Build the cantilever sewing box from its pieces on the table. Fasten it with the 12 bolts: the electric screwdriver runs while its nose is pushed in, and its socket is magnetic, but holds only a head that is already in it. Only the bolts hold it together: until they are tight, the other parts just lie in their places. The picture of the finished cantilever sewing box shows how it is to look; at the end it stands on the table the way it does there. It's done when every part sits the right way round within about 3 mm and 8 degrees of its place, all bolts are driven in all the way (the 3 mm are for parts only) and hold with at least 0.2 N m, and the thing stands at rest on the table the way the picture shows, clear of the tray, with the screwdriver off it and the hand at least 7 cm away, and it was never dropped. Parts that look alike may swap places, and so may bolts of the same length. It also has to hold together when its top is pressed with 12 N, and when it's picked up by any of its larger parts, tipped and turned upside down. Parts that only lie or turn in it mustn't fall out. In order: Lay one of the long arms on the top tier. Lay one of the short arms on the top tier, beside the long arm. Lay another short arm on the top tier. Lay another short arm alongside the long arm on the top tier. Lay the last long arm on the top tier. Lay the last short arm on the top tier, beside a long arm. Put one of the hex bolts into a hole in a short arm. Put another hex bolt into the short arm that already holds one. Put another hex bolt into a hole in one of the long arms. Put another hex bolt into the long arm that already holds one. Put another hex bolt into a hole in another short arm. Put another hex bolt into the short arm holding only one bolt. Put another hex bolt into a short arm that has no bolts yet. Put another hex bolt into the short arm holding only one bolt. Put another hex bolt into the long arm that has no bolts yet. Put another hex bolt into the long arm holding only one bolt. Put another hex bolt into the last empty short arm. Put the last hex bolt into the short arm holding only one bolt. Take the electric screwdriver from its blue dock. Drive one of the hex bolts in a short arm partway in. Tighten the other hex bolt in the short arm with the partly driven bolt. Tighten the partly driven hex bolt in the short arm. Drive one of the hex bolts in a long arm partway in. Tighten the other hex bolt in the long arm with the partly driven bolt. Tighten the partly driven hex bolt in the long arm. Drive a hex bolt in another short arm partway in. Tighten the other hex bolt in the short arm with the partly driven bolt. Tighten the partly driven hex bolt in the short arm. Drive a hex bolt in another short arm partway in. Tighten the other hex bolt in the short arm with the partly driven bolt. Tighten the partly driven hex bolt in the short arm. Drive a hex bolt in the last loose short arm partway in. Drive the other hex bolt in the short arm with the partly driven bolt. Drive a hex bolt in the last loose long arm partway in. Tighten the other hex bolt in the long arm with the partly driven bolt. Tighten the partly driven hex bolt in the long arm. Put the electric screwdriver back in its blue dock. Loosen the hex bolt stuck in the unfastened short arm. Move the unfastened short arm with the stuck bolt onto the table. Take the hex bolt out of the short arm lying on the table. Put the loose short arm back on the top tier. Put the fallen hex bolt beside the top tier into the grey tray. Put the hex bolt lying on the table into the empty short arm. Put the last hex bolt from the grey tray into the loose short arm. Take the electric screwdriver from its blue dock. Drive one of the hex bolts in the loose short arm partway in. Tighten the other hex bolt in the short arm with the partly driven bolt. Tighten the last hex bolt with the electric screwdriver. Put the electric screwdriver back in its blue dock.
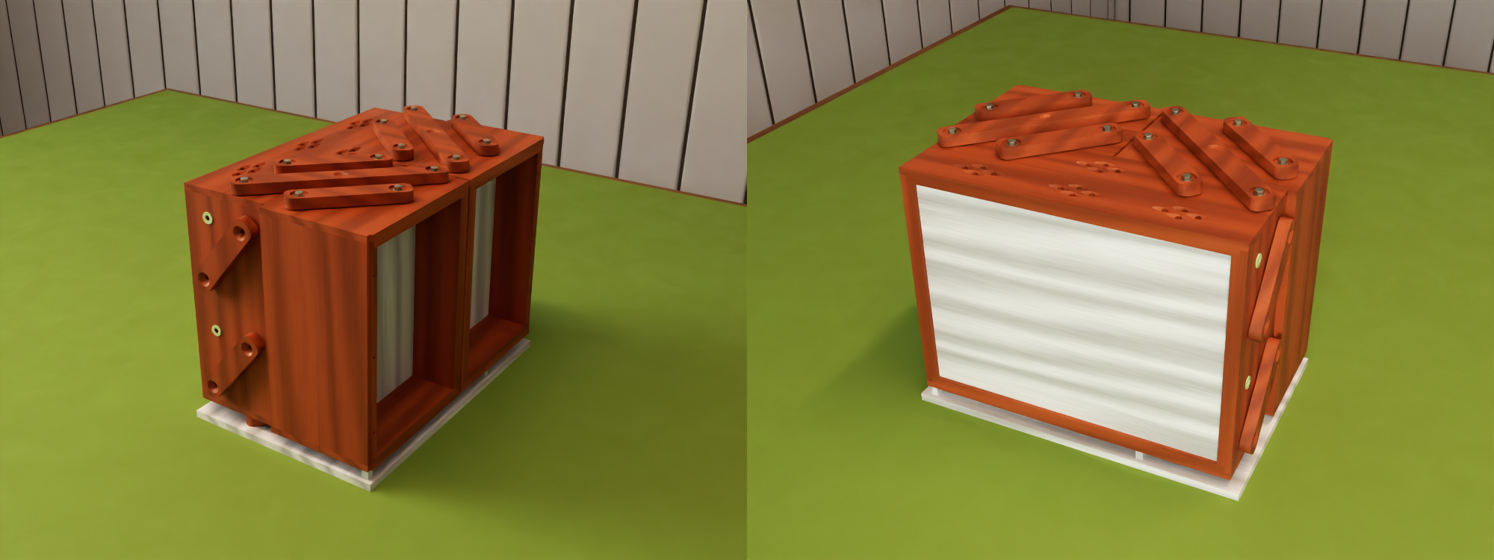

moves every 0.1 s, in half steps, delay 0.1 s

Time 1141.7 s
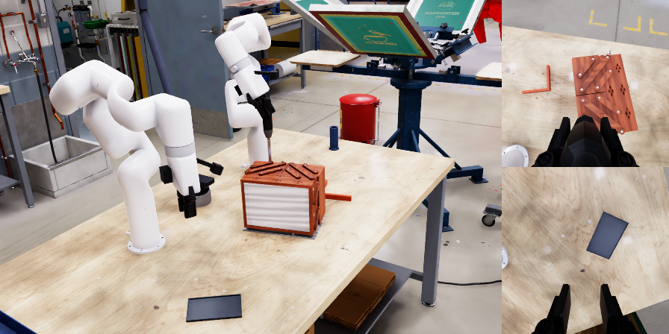C523 R446659557500600499544499410034e369591631 L503631675545586476454500411035e485593795

L502498498
hold
hold
hold
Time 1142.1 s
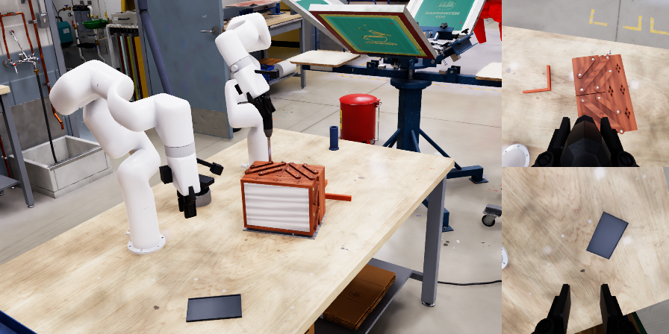C523 R446659557500600499544499410034e369591631 L503631675545586477454500411035e485593794

hold
hold
hold
hold
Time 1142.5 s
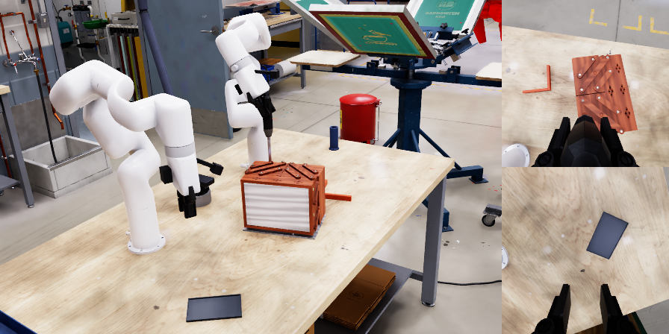C523 R446659557500600499544499410034e369591631 L503631675545586477454500411035e485593794

hold
L500504502
L500506502
L500510502
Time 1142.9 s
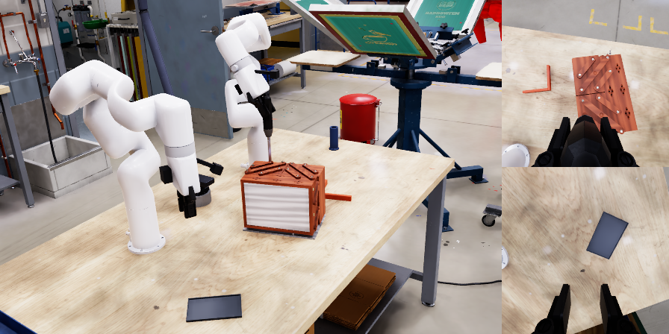C523 R446659557500600499544499410034e369591631 L503631675545586477454500411035e485593795

L500512502
L500514502
hold
hold
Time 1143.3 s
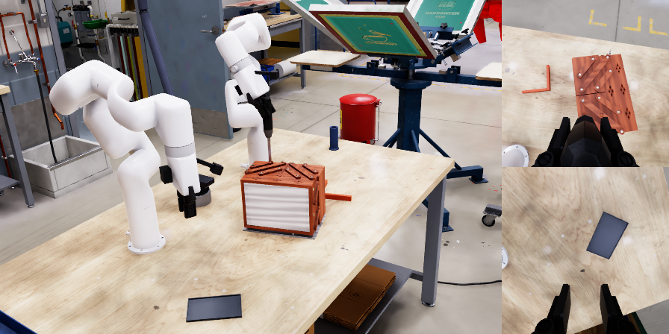C523 R446659557500600499544499410034e369591631 L503631675545586476454500411035e485593795

hold
L502512502
hold
hold
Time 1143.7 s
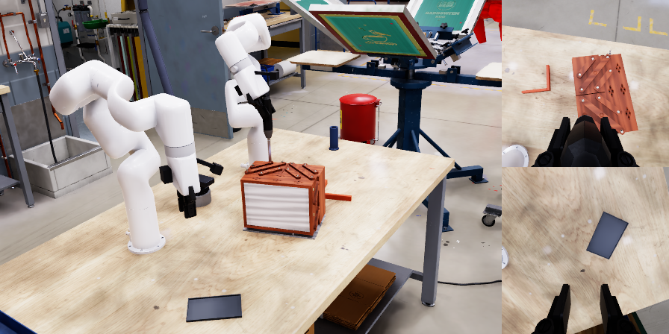C523 R446659557500600499544499410034e369591631 L503632675545586476454500411035e485593795

hold
hold
L500508500
L500502498
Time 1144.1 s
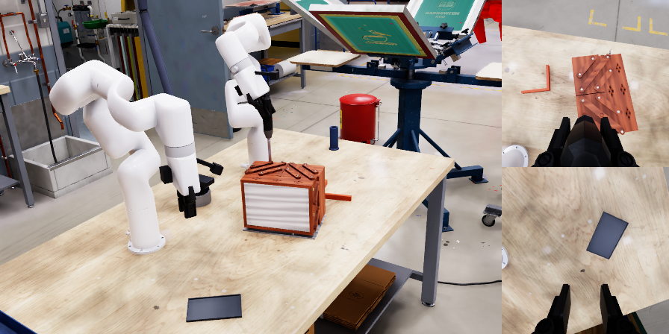C523 R446659557500600499544499410034e369591631 L503632675545586476454499411035e485594796

L500496496
L502494496
L500496498
hold
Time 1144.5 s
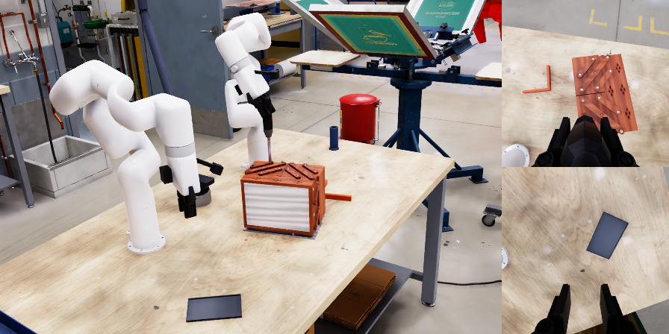C523 R446659557500600499544499410034e369591631 L503631675545586477454500411035e485593794

hold
hold
hold
hold
